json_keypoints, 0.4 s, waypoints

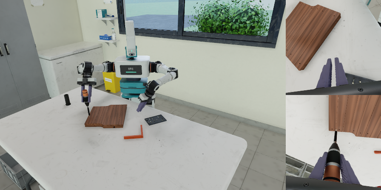R 683 -231 214, 52 1 -85, -3 100 0, 36. L 562 132 80, -14 -48 -87, -75 62 -22, 10. Base. Camera 1914 384 875, -89 -14 -44, -14 99 -4
{"right": {"points": [619.9, -232.3, 316.0, 683.5, -258.8, 213.8, 681.8, -202.5, 213.6]}, "left": {"points": [577.8, 189.7, 184.7, 550.2, 141.7, 77.1, 573.0, 123.1, 83.8]}, "base": [0.0, 0.0, 0.000]}

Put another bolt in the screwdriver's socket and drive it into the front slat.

{"right": {"points": [640.8, -248.0, 292.0, 704.9, -259.0, 190.7, 705.0, -239.0, 190.5]}, "left": {"points": [576.5, 228.0, 190.1, 562.4, 224.3, 70.0, 580.6, 200.2, 72.5]}}
